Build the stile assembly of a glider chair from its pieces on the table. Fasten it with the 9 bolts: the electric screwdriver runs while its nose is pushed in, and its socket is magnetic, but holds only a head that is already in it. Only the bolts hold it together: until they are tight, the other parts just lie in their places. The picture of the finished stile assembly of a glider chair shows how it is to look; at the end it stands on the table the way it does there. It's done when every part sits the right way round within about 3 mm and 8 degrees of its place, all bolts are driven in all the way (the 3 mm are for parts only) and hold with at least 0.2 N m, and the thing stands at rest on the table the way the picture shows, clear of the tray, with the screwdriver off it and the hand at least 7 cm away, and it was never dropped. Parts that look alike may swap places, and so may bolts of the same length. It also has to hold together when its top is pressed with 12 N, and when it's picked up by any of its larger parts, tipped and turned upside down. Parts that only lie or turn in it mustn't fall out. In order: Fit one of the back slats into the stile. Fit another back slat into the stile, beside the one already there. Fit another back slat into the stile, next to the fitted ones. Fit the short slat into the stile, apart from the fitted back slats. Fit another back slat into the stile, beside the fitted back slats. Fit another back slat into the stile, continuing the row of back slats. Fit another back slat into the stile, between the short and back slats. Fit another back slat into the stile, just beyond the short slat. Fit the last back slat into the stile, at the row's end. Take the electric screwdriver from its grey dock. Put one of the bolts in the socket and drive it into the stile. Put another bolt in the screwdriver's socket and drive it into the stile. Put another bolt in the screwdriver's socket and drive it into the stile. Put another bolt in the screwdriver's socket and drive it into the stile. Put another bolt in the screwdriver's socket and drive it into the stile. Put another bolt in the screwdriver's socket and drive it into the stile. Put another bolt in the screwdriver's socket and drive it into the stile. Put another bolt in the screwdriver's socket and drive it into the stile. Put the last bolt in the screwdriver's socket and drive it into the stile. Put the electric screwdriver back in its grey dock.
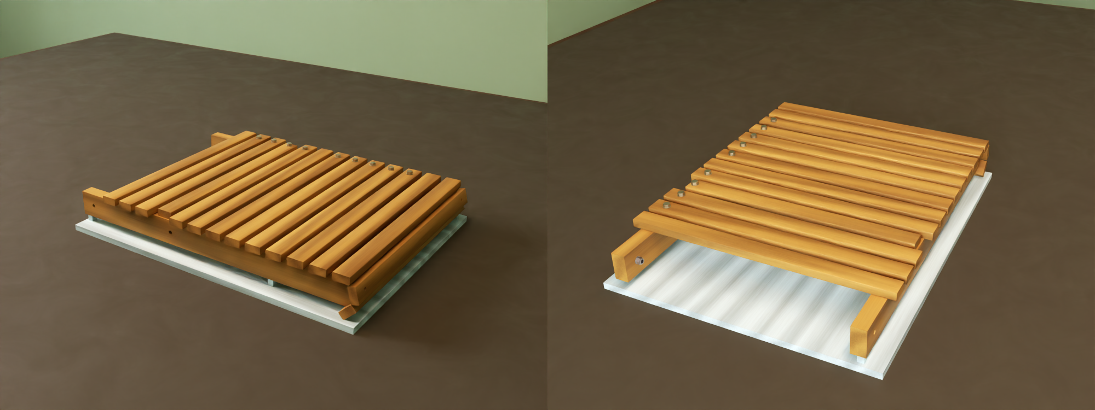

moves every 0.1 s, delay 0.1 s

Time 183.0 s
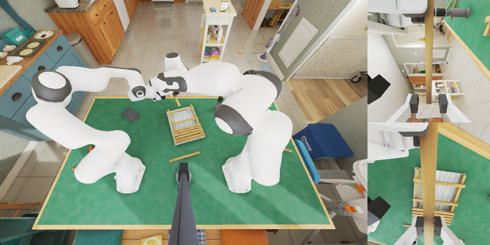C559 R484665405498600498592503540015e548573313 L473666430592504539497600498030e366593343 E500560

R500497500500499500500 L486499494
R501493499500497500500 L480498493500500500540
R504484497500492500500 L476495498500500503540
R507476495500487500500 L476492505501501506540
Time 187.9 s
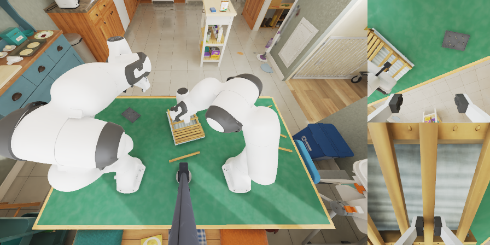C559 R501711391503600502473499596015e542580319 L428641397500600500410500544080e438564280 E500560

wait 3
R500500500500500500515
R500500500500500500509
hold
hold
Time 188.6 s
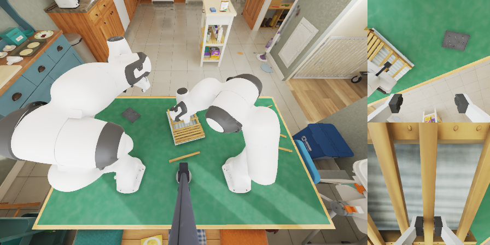C559 R501711391503600502472499596023e542580319 L428641397500600500410500544080e438564280 E500560

hold
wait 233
L501500500500501500500
R500497500 L502501502500503500500
R500493500 L505501505500507500500
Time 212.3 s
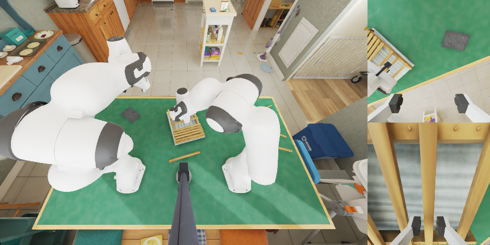C559 R501711391503600502472499596024e542580319 L428641397500600500411500545080e438564280 E500560

R500487500 L508503508500512500500
R501482499 L512504511500518500500
R505475500500502500500 L514504514500522500500e490495516
R510470501500504500500 L517505516501525499500
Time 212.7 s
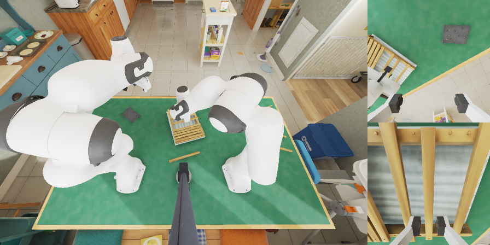C559 R501706391503600502473499596024e544577317 L431642400500600500420500560080e434562283 E500560

R518465502500506501500 L518506516501527499500
R524463502500508501500 L518507515501527499500
R531461503500511501500 L519506515501527500500
R535461503499512500500 L518506513501526499500
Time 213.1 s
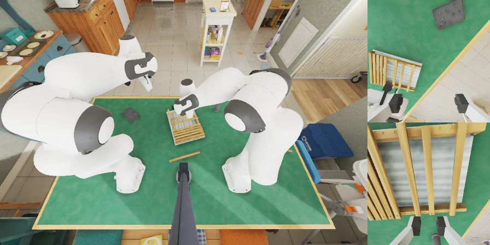C559 R507694391502600502479499598024e556568313 L438644406501600500445500583080e429560291 E500560

R537461503499513500500 L518507511501526499500
R537462504499513500500 L517508509501526499500
R539463504500514500500 L518509507501527499500
R540463504500514500500 L517510505501526499500
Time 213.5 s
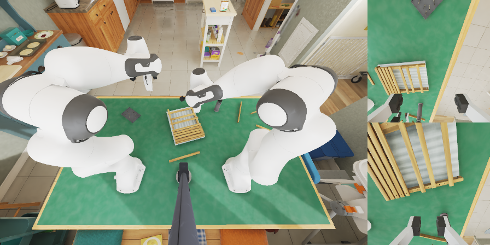C559 R521678392501600501497499600024e578561309 L445647411502600501482500598080e423559299 E500560

R542464504499514501500e556498488 L517510503502526500500
R543465503499515500500 L517510501502526500500
R544467503499515500500 L518511498501527499500
R545469504500515500500 L517513496501526499500
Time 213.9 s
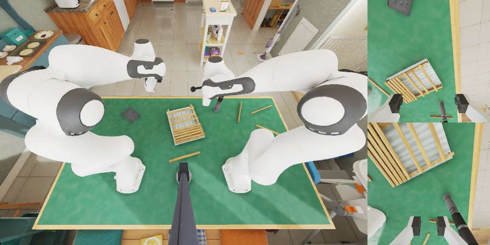C559 R538662394500600501518499598024e601560304 L453651413503600501522498598080e421560304 E500560

R547471504499516500500 L517514493502526500500
R547472504499516499500 L518514489502526500500
R543475505500515499500 L518515486501526499500
R537480504500513499500e515505486 L518516484501527499500
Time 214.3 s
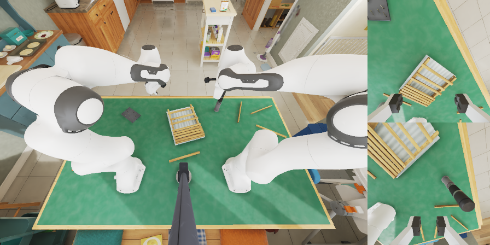C559 R560648395499600500542500591024e615562294 L461658410504600502563496578080e420560306 E500560

R527486503499509499500 L517518482501527500500
R518491502499506500500 L517517479502526500500
R508495501 L517518476502526500500
L518519473502526500500
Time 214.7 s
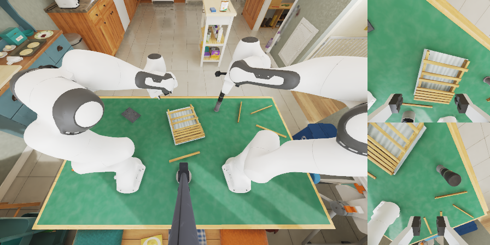C559 R572642397499600500555500583024e620564289 L469665403506600502588494547080e422560305 E500560

L517521469502526500500
R500500500 L517521467502526500500
L518522464502526500500
L518523462501527500500e507500491
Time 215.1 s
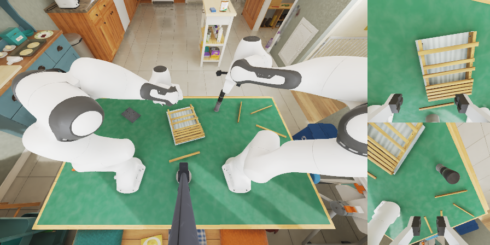C559 R573641397499600500556501583024e620564289 L475672392506600502599493513080e424560302 E500560

L518523460502527500500
L517523460502526500500
L518524458502525500500
L518524457502525500500
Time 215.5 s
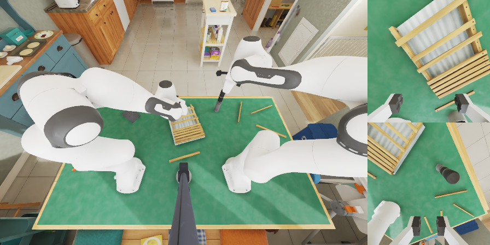C559 R573641397499600500556500583024e620564289 L484683373508600503595494468080e426560299 E500560

L517524456502525500500
L516524456502524500500
L515524456502524500500
L515524456502524499500
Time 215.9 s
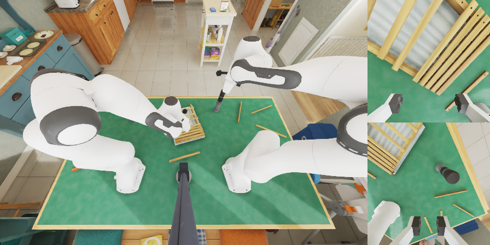C559 R573641397499600500556500583024e620564289 L491693355508600503577496436080e427560302 E500560

L516524455501523499500
L516524455501522499500
L513522460501520500500
L510520466501517500500
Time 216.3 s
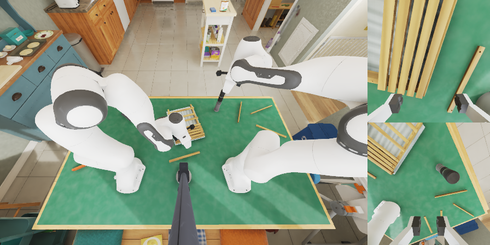C559 R573641397499600500556500583024e620564289 L498703335509600503550498413080e429563314 E500560

L508514476501512500500
L505510484500508500500
L503504494500504499500
L500502498
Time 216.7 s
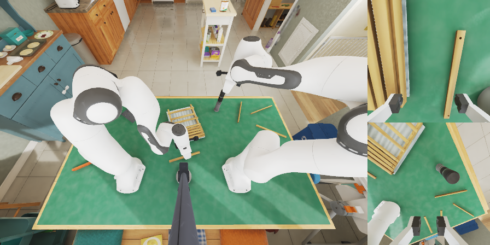C559 R573641397499600500556500583024e620564289 L501709324509600503532500405080e436567319 E500560

hold
hold
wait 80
L500500500500500500460
L504501498500500501460
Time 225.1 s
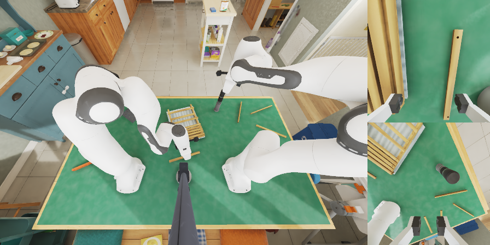C559 R573641397499600500556500583024e620564289 L501710324510599503531499405080e437567319 E500560

L509503495500500502460
L518507490499501503500
L526509486498501504500
L528511485498501505500
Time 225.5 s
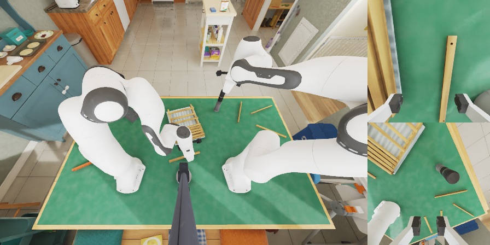C559 R573641397499600500556500583024e620564289 L507712321506600502530500405080e440569321 E500560

L527512485499501504500
L519514489499501503465
L511515493
L505514498500500500500
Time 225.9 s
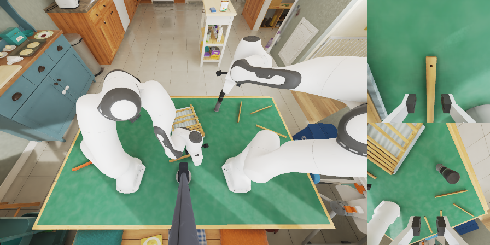C559 R573641397499600500556500583024e620564289 L516718315500600499529499404033e448576326 E500560

L502512499
L500508500
hold
L500501500
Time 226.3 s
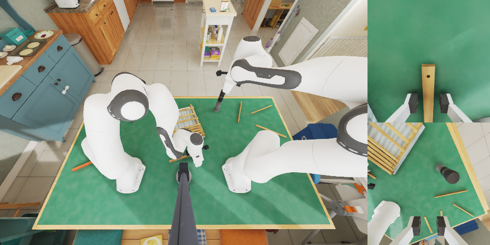C559 R573641397499600500556500583024e620564289 L517722315500600499529500404032e453580328 E500560

hold
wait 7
L500500500500500500468
hold
hold
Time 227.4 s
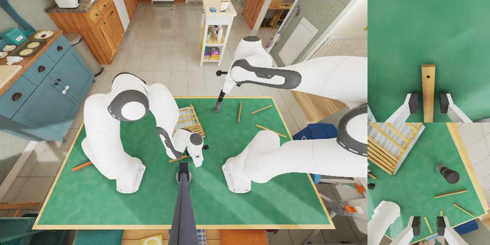C559 R573641397499600500556500583024e620564289 L517722315500600500529500404028e453580328 E500560

hold
L500499500
L500495500
L500490501
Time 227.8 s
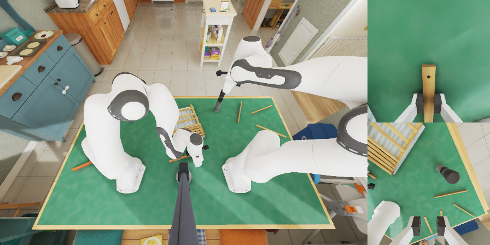C559 R573641397499600500556500583024e620564289 L517722315500600500529500404014e453580328 E500560

L500484502500499500500
L499479506500497500500
L500476514500493500500
L500476525499489500500
